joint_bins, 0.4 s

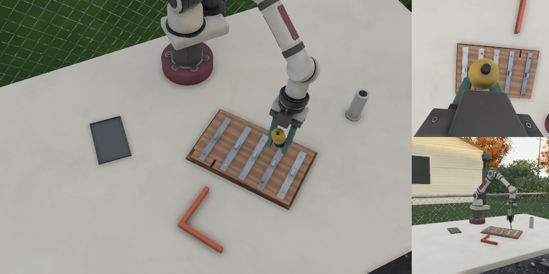R joints -13 37 90 -31 57 63, 464 57 128, 13 -18 -97, -82 -58 0, 32. Camera 942 -368 1071, -51 23 -83, 42 91 0

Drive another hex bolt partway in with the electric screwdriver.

135 132 122 142 131 110 0
